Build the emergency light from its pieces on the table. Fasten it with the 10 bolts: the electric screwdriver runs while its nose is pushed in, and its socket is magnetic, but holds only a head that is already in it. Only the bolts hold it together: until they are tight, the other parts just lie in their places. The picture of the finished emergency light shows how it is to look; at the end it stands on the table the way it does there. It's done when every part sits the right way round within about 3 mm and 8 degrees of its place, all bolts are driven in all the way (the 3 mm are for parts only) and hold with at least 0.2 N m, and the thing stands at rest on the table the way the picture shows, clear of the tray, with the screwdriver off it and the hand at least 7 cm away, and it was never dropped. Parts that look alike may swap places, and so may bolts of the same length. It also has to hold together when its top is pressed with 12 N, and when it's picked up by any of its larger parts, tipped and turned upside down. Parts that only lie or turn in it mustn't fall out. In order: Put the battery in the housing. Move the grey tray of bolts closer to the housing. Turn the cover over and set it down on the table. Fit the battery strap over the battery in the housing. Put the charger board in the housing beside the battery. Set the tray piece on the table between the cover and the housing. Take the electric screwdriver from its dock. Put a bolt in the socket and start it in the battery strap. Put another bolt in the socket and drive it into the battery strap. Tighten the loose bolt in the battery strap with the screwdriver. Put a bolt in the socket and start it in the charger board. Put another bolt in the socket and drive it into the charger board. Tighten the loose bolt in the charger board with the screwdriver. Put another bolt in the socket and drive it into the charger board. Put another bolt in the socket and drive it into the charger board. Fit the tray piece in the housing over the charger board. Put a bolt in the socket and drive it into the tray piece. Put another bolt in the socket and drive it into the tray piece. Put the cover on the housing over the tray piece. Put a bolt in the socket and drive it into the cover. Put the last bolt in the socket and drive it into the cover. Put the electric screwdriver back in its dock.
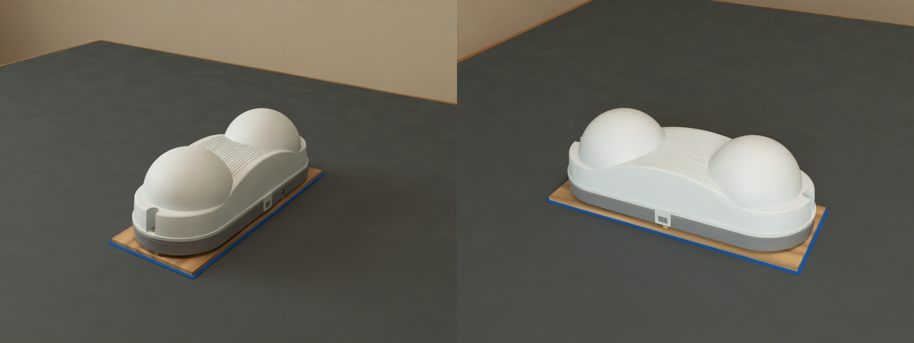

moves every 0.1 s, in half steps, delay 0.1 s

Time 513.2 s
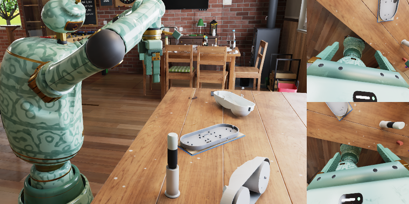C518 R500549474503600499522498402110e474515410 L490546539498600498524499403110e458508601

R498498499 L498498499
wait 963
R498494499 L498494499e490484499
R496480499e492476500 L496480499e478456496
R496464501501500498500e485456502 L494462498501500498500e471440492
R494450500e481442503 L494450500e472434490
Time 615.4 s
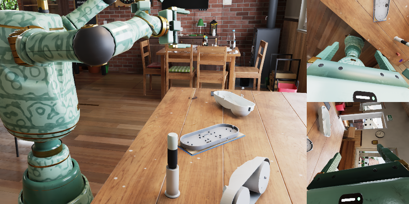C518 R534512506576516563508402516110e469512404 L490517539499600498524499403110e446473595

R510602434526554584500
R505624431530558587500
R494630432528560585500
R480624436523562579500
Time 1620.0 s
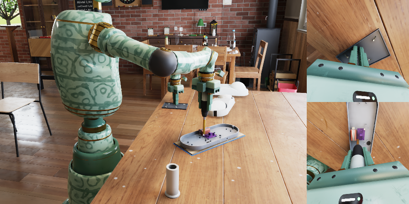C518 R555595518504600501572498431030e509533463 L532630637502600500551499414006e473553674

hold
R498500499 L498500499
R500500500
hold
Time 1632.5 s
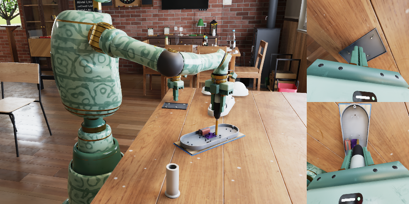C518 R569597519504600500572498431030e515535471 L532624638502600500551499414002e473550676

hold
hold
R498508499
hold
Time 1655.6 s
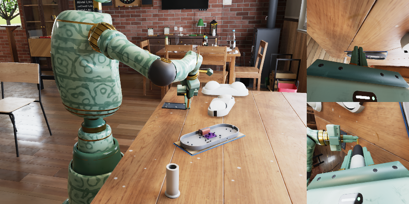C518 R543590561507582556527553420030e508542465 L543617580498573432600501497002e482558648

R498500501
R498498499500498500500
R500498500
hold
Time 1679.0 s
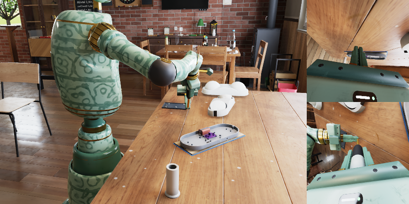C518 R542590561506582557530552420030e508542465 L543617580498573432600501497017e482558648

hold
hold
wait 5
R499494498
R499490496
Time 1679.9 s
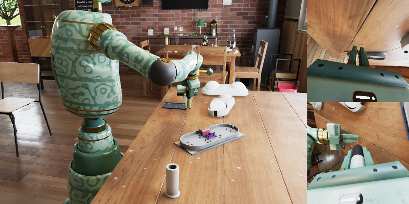C518 R543590561506582557530553420030e508542465 L543617580498573432600501497010e482558648

R498484491
R497480487
R500478477496498499500 L499496502
R505478466490492497500 L500492506
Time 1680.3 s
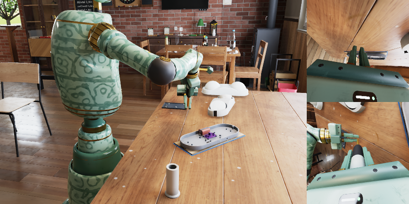C518 R542587559506582557530553420030e507540464 L543617580498573432600501497010e482558648

R512480456486488498500 L497488518502500501500
R518484443480484497500 L490486537508498500500
R523486434474480495500 L482490555516498500500
R524490430472478494500 L474500572525498499500
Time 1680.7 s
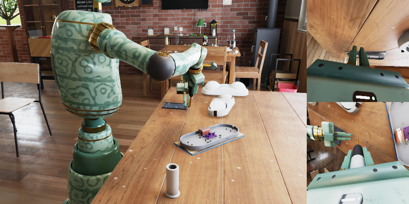C518 R545584550504587548538544418030e507536461 L543615585498575434600501498010e482557653

R524492428472478494500 L469508583533498501500
R526490428473478492500 L467510588535498501500
R526490428473478492500 L466510590535498500521
R524490428471478494500 L463510594535496500500
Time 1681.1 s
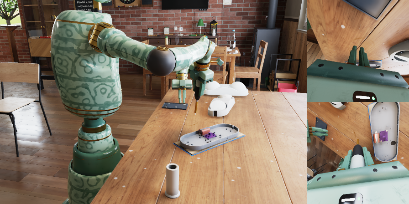C518 R550582534501595531553526419030e507532461 L537616601499588452600501500010e479552666

R523496432472478494500 L461506593535496501500
R525508432472478494500 L462506591537498502500
R523524440476480495500 L465506588537498502500e488464534
R520540452481484495500 L467506588537496500500
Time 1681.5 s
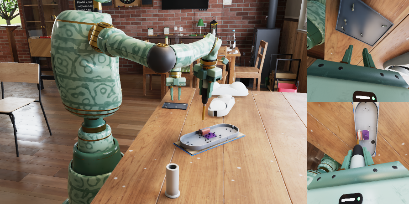C518 R556582520502599511566507425030e508530461 L529618621501597476600500503031e475546676

R512542466487490496500 L470504577531496500500
R505532483492494498500 L476504558523498500500
R502518494 L483502537516500502500
L493502517508500502500
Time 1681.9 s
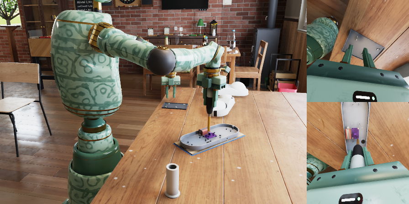C518 R559590512503600501572499431030e507532461 L523619637501600498600499505031e472541682

hold
hold
L498498499
hold
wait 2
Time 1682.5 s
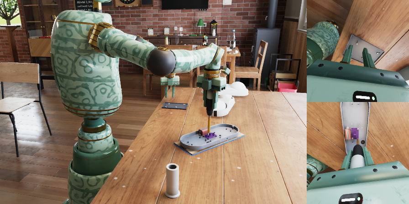C518 R559591512504600501572498431030e507533461 L522619639500600501600500505031e472540683

hold
hold
hold
hold
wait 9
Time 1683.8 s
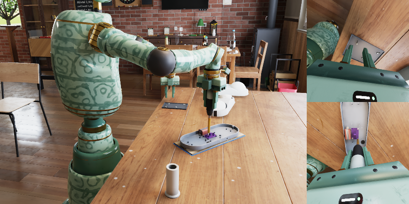C518 R559591512504600501572498431030e507533461 L522619639500600501600500505031e472540683

hold
hold
hold
hold
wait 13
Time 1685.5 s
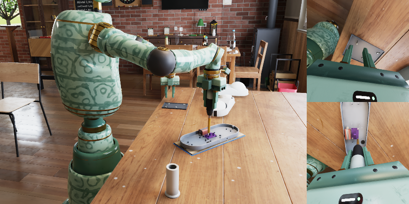C518 R559591512504600501572498431030e507533461 L522619639500600501600500505031e472540683

hold
hold
hold
hold
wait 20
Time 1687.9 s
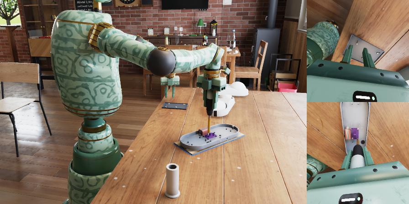C518 R559591512504600501572498431030e507533461 L522619639500600501600500505031e472540683

hold
hold
hold
hold
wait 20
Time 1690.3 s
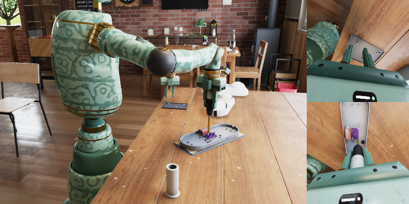C518 R559591512504600501572498431030e507533461 L522619639500600501600500505031e472540683

hold
hold
hold
hold
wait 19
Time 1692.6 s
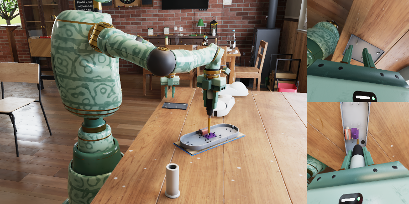C518 R559591512504600501572498431030e507533461 L522619639500600501600500505031e472540683

hold
hold
hold
hold
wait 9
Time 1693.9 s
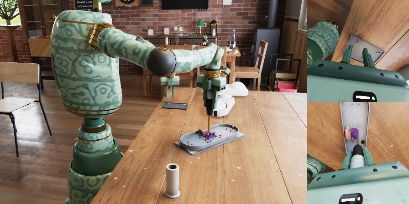C518 R559591512504600501572498431030e507533461 L522619639500600501600500505031e472540683

hold
hold
hold
hold
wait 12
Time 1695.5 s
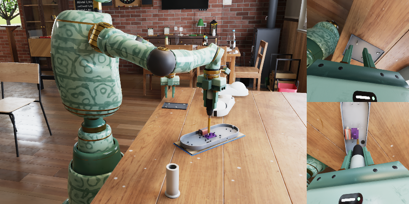C518 R559591512504600501572498431030e507533461 L522619639500600501600500505031e472540683

hold
hold
hold
hold
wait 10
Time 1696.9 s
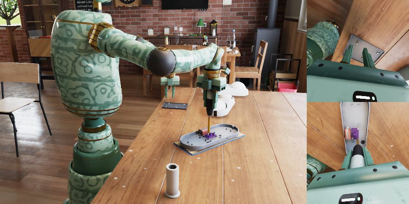C518 R559591512504600501572498431030e507533461 L522619639500600501600500505031e472540683

hold
hold
hold
hold
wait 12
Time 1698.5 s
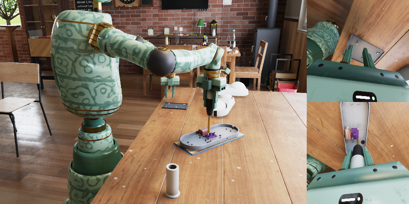C518 R559591512504600501572498431030e507533461 L522619639500600501600500505031e472540683

hold
hold
hold
hold
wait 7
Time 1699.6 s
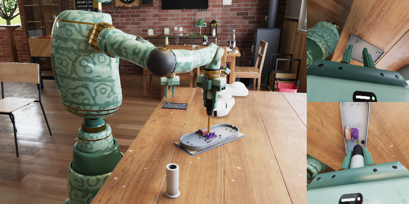C518 R559591512504600501572498431030e507533461 L522619639500600501600500505031e472540683

hold
hold
hold
hold
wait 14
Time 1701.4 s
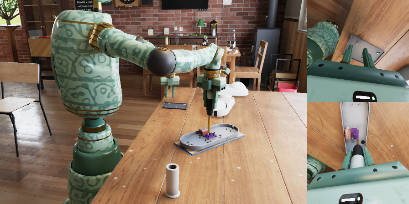C518 R559591512504600501572498431030e507533461 L522619639500600501600500505031e472540683

hold
hold
hold
hold
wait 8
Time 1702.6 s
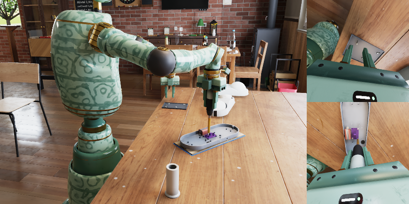C518 R559591512504600501572498431030e507533461 L522619639500600501600500505031e472540683

hold
L500500500500500500481
R498502499 L498506499
R498508499 L497512497498502499500
R498510499 L495524496
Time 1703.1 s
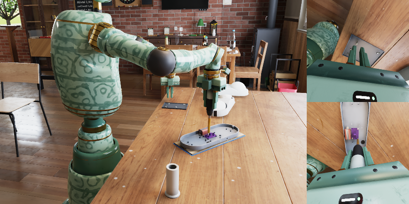C518 R559591512504600501573498431030e507533461 L522619639500600501600500505012e472541682

R498510499 L495532496496504499500
R498508499 L495534496
R498506501 L497528497498502499500
L499520498
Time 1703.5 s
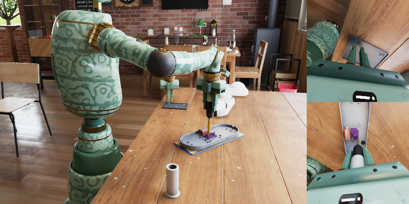C518 R559594512504600501572498431030e507534461 L521627638501600499600499503012e471545681

R498500499 L499514498498500499500
L499510498
R500498500 L500504500
R499498502
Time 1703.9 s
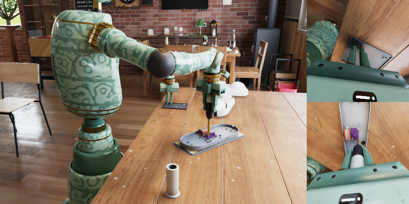C518 R559594512504600501572498431030e507534461 L521630638501600498600499503012e471547681

R498498501
R498498499
R499500498
L498500499
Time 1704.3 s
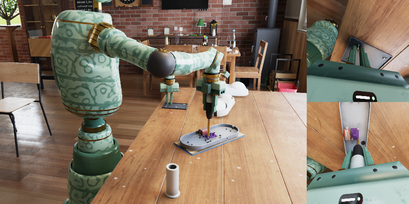C518 R559595512504600501573498431030e507534461 L521630638501600498600499503012e471547681

R498500499
hold
hold
hold
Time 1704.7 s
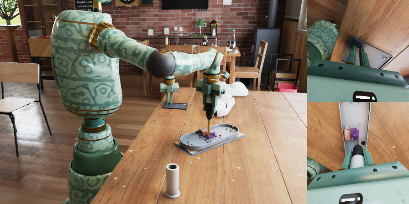C518 R559595512504600501572498431030e507534461 L521630638501600498600499503012e471547681

hold
hold
hold
hold
R498498499
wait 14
R498500501
L500498500500500500495
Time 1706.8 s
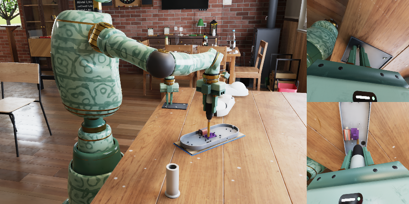C518 R559595512504600501572498431030e507534461 L521630638501600498600499503012e471547681

R498500501
R500500500499500502500
hold
L498500499500500500497
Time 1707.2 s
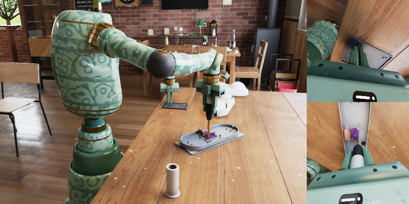C518 R559596512504600501572498431030e507534461 L521630638501600498600499503007e471547680

hold
R500498500
hold
R498500499
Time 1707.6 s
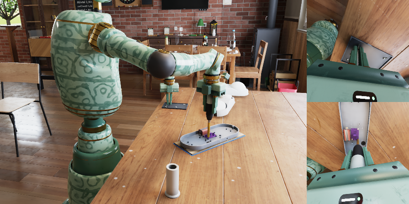C518 R559596512503600501572498431030e507535461 L521630638501600498600500503006e471547680

R496500501 L501496498
L501496496
R496500499 L503498490
R497500497 L506500487
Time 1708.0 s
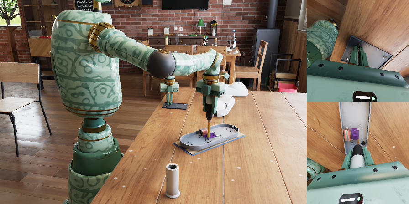C518 R559596512504600501572498431030e507535461 L521629637501600498600500503006e471547680

L504500487
R499500498 L503500490
R500500500 L502500494
L501500498500500500506
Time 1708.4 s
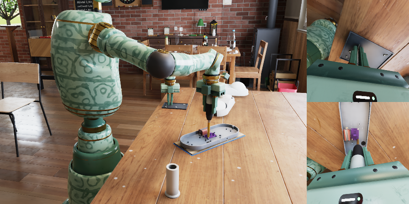C518 R559596512504600501572498431030e507534461 L522630635500600498600500503006e472547678

hold
hold
hold
R498502499
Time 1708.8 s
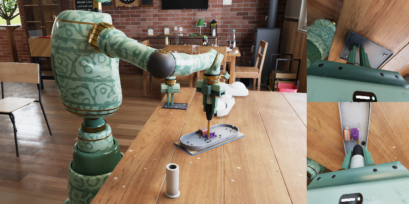C518 R559596512504600501572498431030e507535461 L522630635500600498600500503012e473547678

hold
R498506499
R498508499
R498510499 L498496499
R498510499 L500486500
R498510499 L501474502
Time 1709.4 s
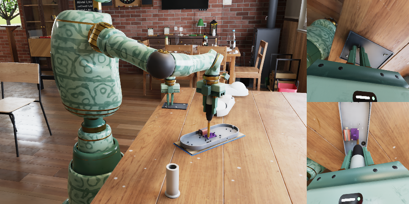C518 R559597512504600501572498431030e507535461 L522630635500600498600500503012e472547678

R498510499 L501460511504500499500
L498454516506500500518
R498510499 L497460518
L500472515502500501500
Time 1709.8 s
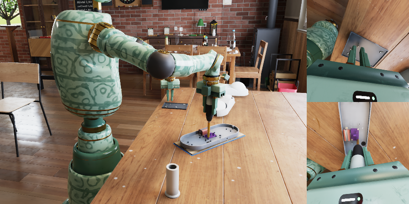C518 R559597512504600501572498431030e507535462 L522621637501600500600499503030e472542682

R498512499 L500486508
hold
R498514499
hold
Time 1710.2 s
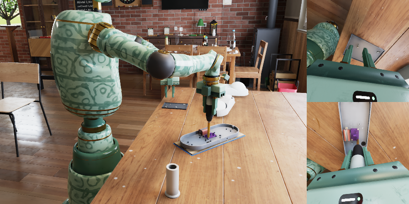C518 R559597512504600501572498431030e507535462 L522618639501600501600499503030e472540683

R496514499
hold
hold
hold
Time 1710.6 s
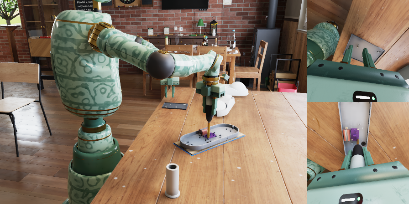C518 R559597512504600501573498431030e507535461 L522618639501600501600499503030e472540683

hold
R498512499
hold
hold
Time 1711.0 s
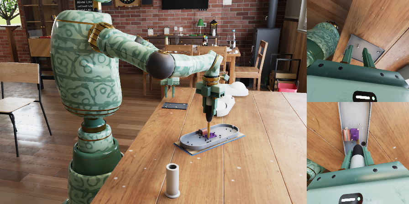C518 R559598512504600501572498431030e507535461 L522618639501600501600499503030e472540683

hold
hold
hold
hold
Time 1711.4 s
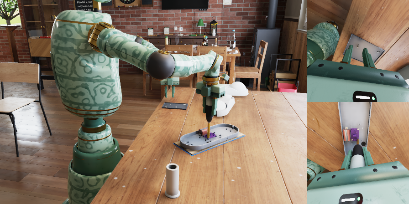C518 R559598512504600501572498431030e507535461 L522618639501600501600499503030e472540683

hold
hold
hold
hold
